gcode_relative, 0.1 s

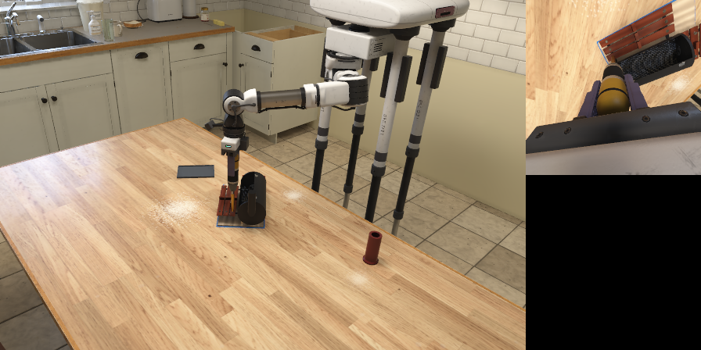R 801 44 208, 0 0 -100, -82 -57 0, 36. Base. Camera 1571 998 891, -60 -63 -50, -74 67 4

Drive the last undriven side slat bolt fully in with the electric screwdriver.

G91 G1 X-0.3 Y0.4 Z0.5 A0.0 B0.0 C0.0 S0.0
